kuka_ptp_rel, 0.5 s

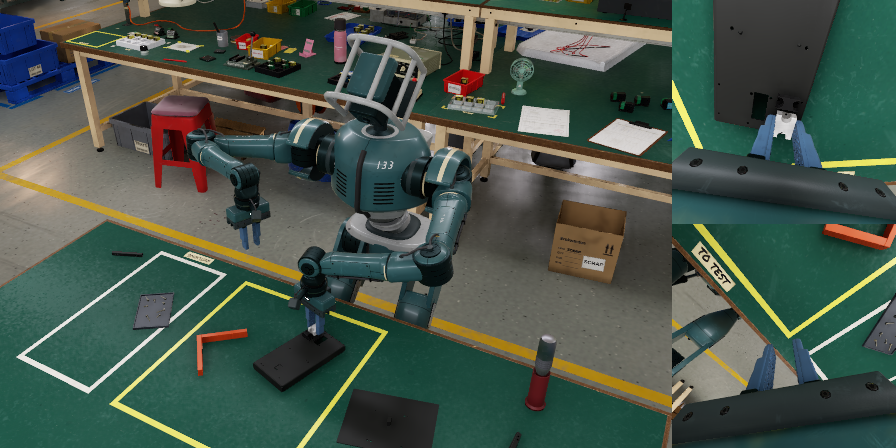R joints 88 69 -81 135 -85 96 0, 319 -249 172, 0 0 -100, 91 -42 0, 24. L joints 82 16 -99 97 -100 80 65, 407 9 39, 0 1 -100, -30 -95 -1, 24. Torso joints 336. Base. Camera 1548 721 1202, -74 -42 -53, -49 87 -1

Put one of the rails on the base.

R: PTP_REL {A1 0.01, A2 0.01, A3 0.00, A4 0.08, A5 -0.02, A6 -0.01, A7 0.07}
L: PTP_REL {A1 0.47, A2 0.19, A3 0.35, A4 0.49, A5 0.38, A6 0.46, A7 0.17}
L: GRIP(33.9)
